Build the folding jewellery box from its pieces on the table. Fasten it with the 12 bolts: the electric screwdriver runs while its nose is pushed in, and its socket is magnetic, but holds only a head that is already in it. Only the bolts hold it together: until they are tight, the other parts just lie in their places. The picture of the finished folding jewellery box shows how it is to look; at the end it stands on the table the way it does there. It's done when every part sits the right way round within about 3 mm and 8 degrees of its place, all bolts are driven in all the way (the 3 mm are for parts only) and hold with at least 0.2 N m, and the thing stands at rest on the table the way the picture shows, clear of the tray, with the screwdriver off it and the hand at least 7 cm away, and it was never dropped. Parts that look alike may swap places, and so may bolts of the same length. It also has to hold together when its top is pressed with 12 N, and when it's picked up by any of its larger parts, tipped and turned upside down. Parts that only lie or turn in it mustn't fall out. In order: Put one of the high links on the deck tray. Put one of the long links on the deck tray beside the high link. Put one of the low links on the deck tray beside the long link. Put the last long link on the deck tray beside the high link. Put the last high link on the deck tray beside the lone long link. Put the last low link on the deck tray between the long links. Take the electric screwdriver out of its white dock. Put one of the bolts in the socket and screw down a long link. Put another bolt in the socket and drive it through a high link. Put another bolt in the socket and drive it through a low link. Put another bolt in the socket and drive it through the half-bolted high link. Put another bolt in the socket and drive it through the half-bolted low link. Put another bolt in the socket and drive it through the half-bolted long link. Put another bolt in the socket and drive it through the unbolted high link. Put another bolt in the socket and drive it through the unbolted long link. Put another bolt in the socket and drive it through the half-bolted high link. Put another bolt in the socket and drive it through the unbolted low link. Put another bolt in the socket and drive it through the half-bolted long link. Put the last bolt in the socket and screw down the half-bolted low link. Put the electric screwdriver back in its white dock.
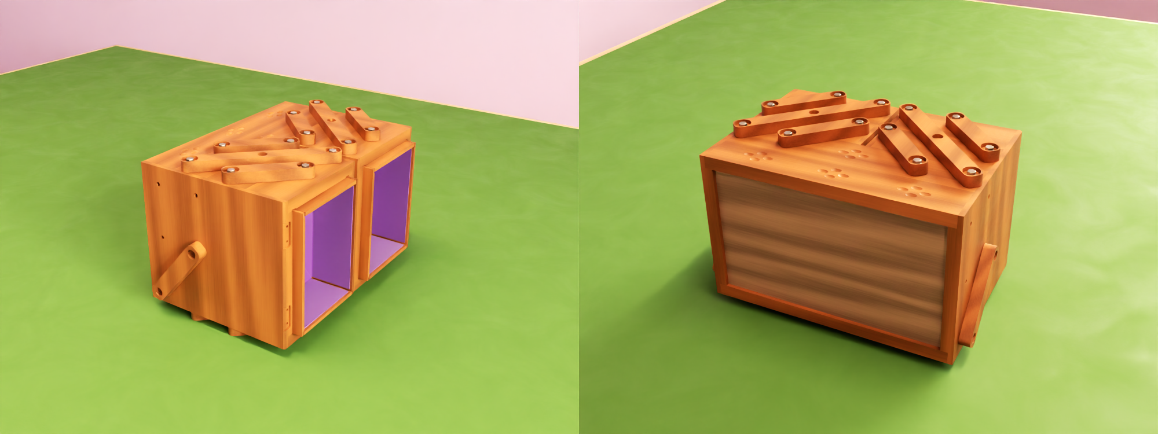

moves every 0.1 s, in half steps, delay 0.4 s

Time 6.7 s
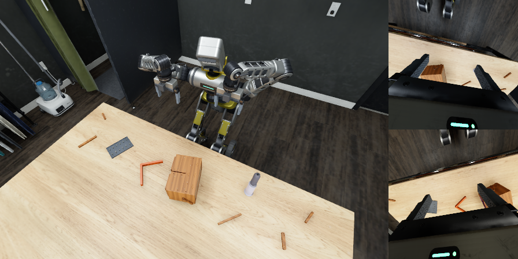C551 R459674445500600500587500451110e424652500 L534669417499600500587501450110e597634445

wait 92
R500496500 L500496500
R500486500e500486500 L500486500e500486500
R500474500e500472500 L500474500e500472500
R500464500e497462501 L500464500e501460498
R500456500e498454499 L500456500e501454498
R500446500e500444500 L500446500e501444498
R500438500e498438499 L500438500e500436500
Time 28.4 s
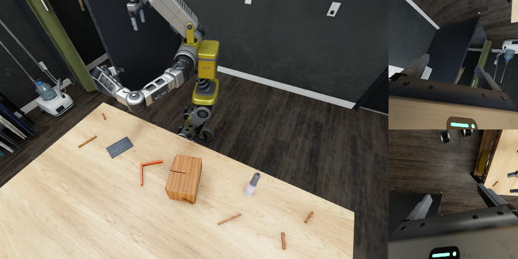C551 R406629570500600499479499402110e451607618 L363673510494556583404519480110e425652417

B537500500
B526500500
B515500500
B505500501
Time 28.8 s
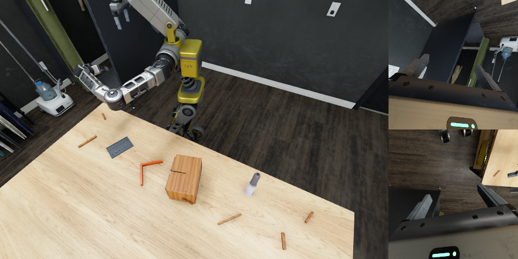C551 R380629575500600499479499402110e425607624 L338673515494556583404519480110e399652423

R500498496502498501500 L503498495500498500500 B499500508
R497498486502496501500 L503498483500496500500 B499500518
R490500478500494500500 L504500470500494500500 B500500527
R487502476500492500500 L504502463500492500500 B501500536
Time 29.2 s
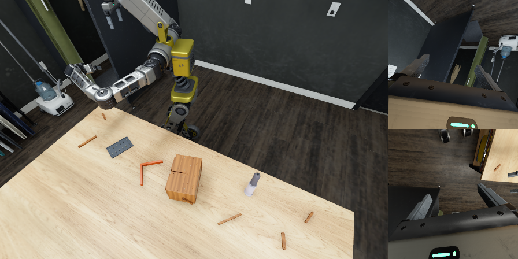C551 R370629577500600499479499402110e413607627 L328673517494556583404519480110e387652425

R489500475500492500500 L507500462500492500500 B501500545
R493498473500492500500 L510500464500492500500 B500500553
R493500473500492500500 L511500467500494500500 B500500560
R496500476500494500500 L511500470500494500500 B500500566
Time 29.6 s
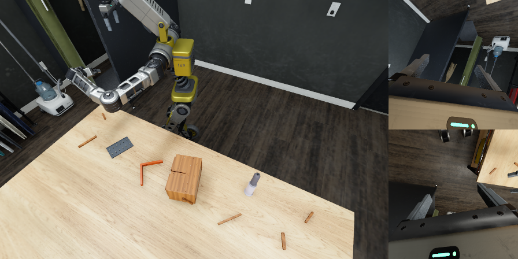C551 R367629568500600499489499401110e407606622 L331673505486556582407519470110e395652420

R496500479500494500500 L511500474500494500500 B500500571
R497500482500494500500 L510500480500496500500 B500500575
R499500486 L509500485500496500500 B500500577
R502502489499498502500 L509500489 B500500579
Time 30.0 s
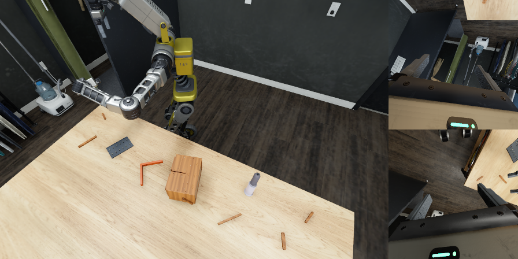C551 R361629546500600500512500401110e391606606 L340673475467556576416519450110e421651407

R501500494499498502500 L507500492500498500500 B500500579
R499500497500498500500 B500500578
B500500576
R500500504 L496500502 B500500573
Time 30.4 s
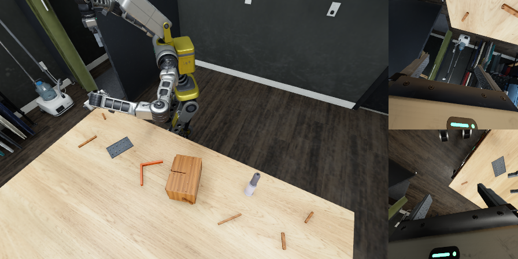C551 R361629519501600500537500407110e376606585 L360673445448556565432519429110e455651401

R498500508500502500500 L491500506500502500500 B500500568
R496500511500504500500 L487498511500504500500 B500500563
R493500515500506500500 L483500513500504500500 B500500556
R491500518500506500500 L479500511500504500500 B500500549
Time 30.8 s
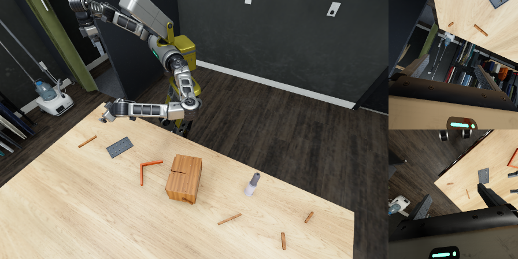C551 R367629495500600500559500420110e366606562 L384673423434556550451519415110e488651403

R490500520500506500500 L476500513500506500500 B500500540
R488500521500506500500 L470500515500508500500 B500500532
R486500524500506500500 L467500515500508500500 B500500522
R484500526500508500500 L466500517500508500500 B500500513
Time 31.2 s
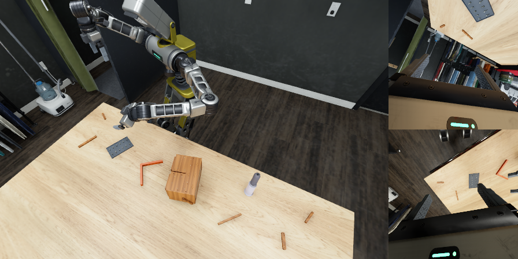C551 R375629480500600500571500430110e361606545 L402673412427555539466519408110e510651410

R484500526500508500500 L465500519500508500500e464494490
R487500522500508500500e490500524 L467500515500508500500
R490500517500506500500 L477500512e476498493
R495500509 L487500506500502500500
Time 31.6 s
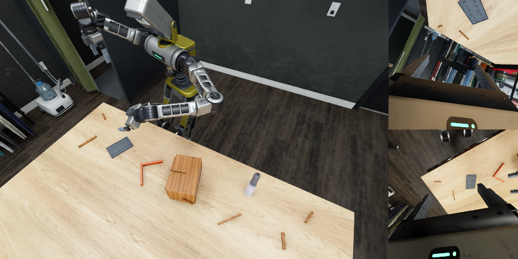C551 R376629478500600500574500432110e358607539 L406673410425555537468520407110e515652413

R498496503500502500500
hold
R500502500
hold
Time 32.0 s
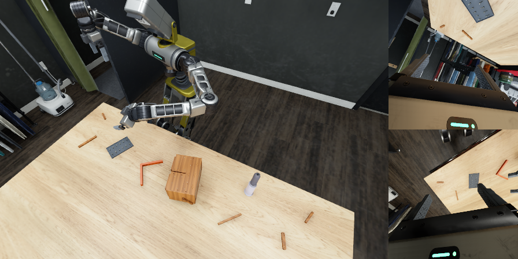C551 R374629482500600500570500429110e356607543 L400673413427555540464519409110e510652411

hold
hold
hold
hold
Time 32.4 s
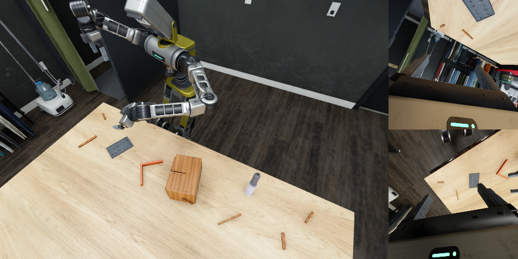C551 R374629482500600500570500428110e355607543 L400673413427555540464519409110e509651411

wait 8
R495508501500504500500e499498509
R488520504500510500491e498494520
R477538507500520500500e495494532
R465556507500530500491e490502536
R455572508500540500500
R452582511500544500491
R450586509500546500500
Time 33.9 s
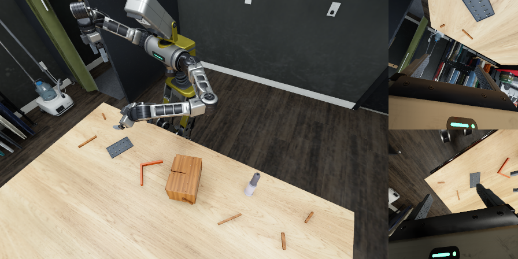C551 R373631482500600500567500426101e355606545 L400673413427555540464519409110e509651411

R450584509500546500492e479532527
R450584509500546500500
R448584508499546502491
R447584510499544502500
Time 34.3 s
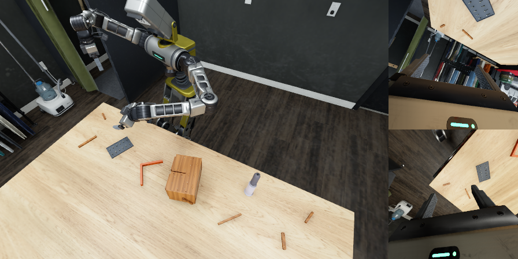C551 R364646484500600500544500410083e351610552 L400673413427555540464519409110e509651411

R449584511500544500492e484532518
R452586511500546500500
R453586509500546500500
R453586509500546500500
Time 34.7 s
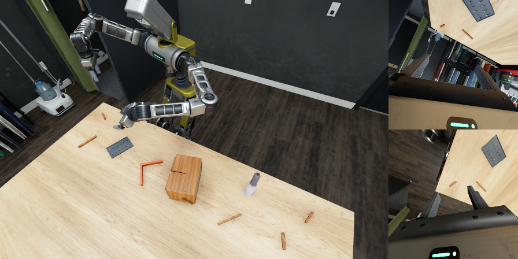C551 R352665486500600500510500400066e346618557 L400673413427555540464519409110e509651411

R451584508499546502500
R453584509499546502500e492528502
R456586511499544502503
R460590508500544500500
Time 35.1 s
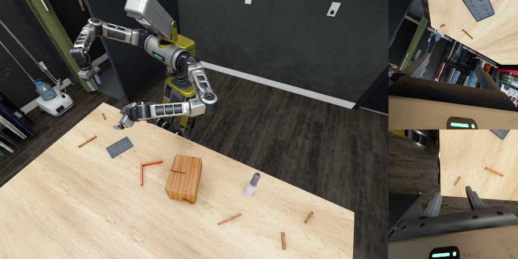C551 R341684488501600500475500403058e343626560 L400673413427555540464519409110e509651411

R461594507498546499495
R464596506499544502500
R468594506499540502500
R476584504500528500500e498536480
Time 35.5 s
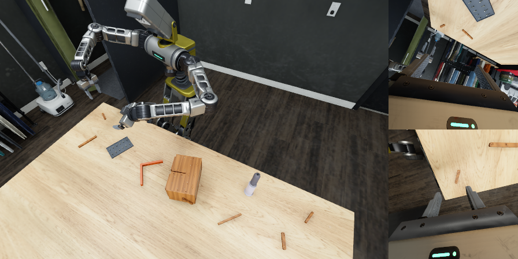C551 R331703490500600500443500418061e341633559 L400673413427555540464519409110e509651411

R486572501500514500500
R491554499499506502500
R497534501
R500516500
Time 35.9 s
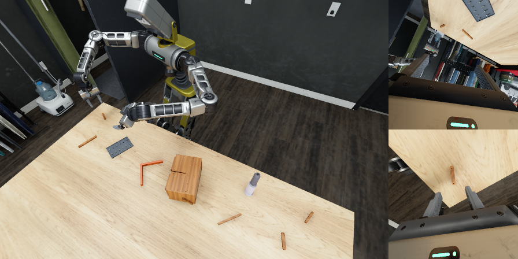C551 R323724491500600500419500441056e339643556 L400673413427555540464519409110e509651411

hold
R500500500
hold
hold
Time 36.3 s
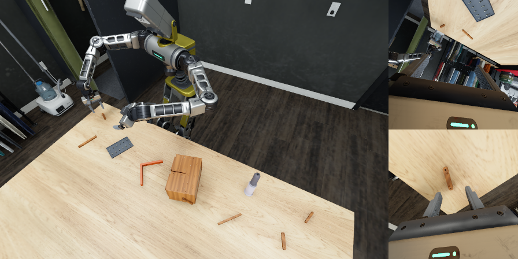C551 R321736491500600500415500447056e340649553 L400673413427555540464519409110e509650411

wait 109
R502508501500500500483
R506520501
R510534503500498500482
R510546503
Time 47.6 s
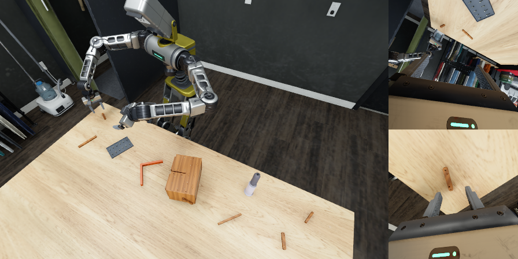C551 R321737491500600499415500447056e340649553 L400673413427555540464519409110e509650411

R506548501
R503536499
R500522500
hold
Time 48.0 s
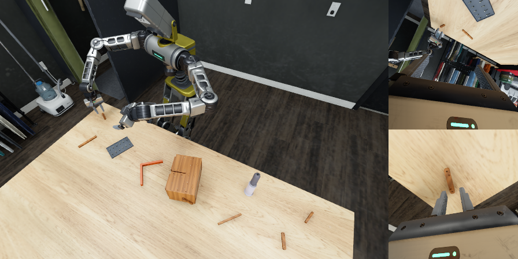C551 R322743492500600499416500446030e340651552 L400673413427555540464519409110e509650411

hold
R501498498500500500470
hold
R500500500
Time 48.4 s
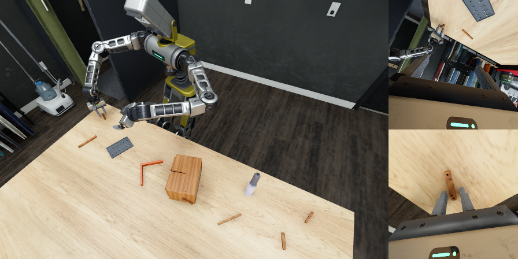C551 R323750492500600500416500446030e340656550 L400673413427555540464519409110e509650411

hold
hold
hold
hold
hold
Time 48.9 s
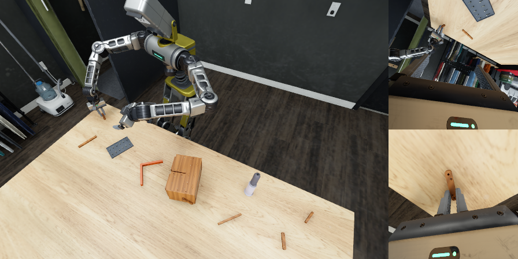C551 R323750492500600499416500446013e340656550 L400673413427555540464519409110e509650411

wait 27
R500494500 L501496505501502503491
R500482500 L505492519502506508500
R504462498498500499500 L510482538506512518466
R510438495494500494500 L515472560510520527500
R523422488487498487500 L514464581512524535470
R539416482478496478500 L509462594513526541500
R552416475471494471500 L504460598515526544497
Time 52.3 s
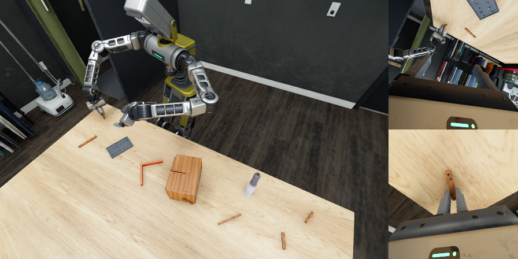C551 R323747492500600499416500446013e340655551 L401672416426551544460519410087e510651411

R559418472467494469500e501486549 L498460597514524546500
R564422468466494470500 L487468588513520541500
R567424466465494469500 L474478573510514530500
R568424464465494469500 L471488552506508518500
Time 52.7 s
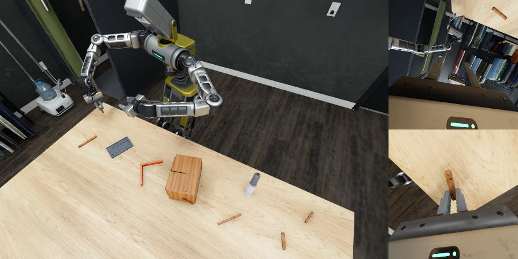C551 R329730489512598487417503444013e339648559 L403664435425526561440512421044e515655413

R570426465465494469500 L475498534
R573426465465494469500 L485500517
R572426466464496471500 L494500506
R571424468464496471500e503512518
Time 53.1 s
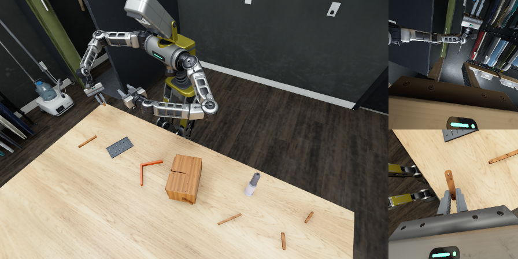C551 R344712482535586464421506439013e339647569 L399658452430501571429501430044e510664413

R571424468464496471500
R569426467464498471500
R568430469462498470500
R566430468461498472500
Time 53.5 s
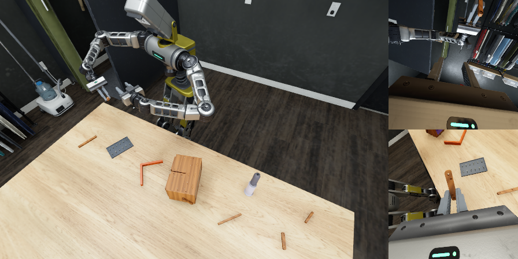C551 R359695475553564445425506435013e340650575 L396657456430500572428500430044e506666412

R565430469463498473500
R560434473468498476500 L500500500
R550444479473500479500
R537458485479500485500
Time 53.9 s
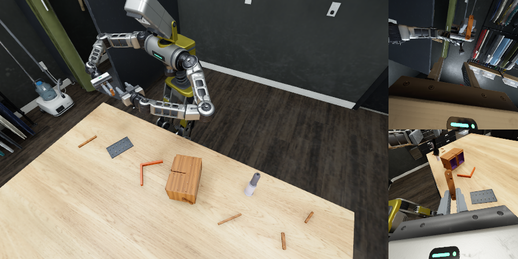C551 R375679468566534432427504431013e340654577 L396658456430500572428500430044e506666412

R525474489486500489500
R515486495492500493500
R505494499497500498500e501498498
hold
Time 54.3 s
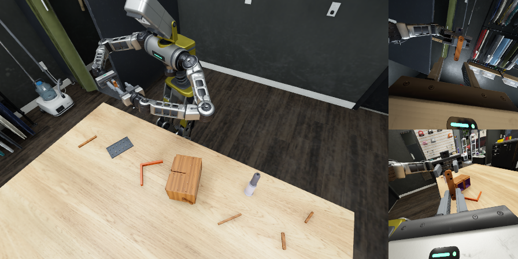C551 R387666462570506428428501430013e341662574 L396658456430500572428500430044e506666412

hold
hold
hold
hold
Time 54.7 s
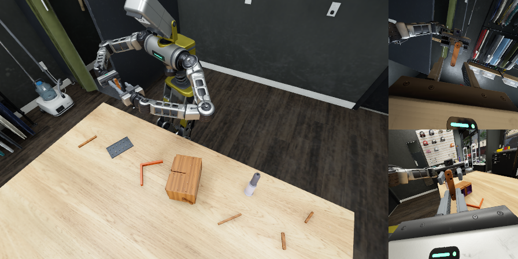C551 R389663461570499428428500430013e341665572 L396657456430500572428500430044e506666412

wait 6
L499500502500500500493
L491500506
L482500515500500500490
L475498522
L474498524501500498500
